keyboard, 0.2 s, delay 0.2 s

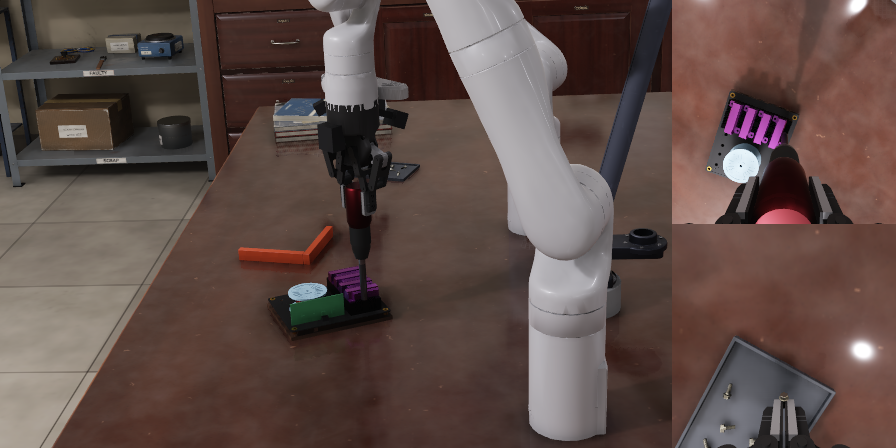R 7 722 2273, 0 100 0, -9 0 100, 1. L -4 561 1544, 0 100 1, 63 0 -77, 38. Camera 1524, -2 36 93, 100 7 0

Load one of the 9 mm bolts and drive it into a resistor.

R> r1 x1 L> x10
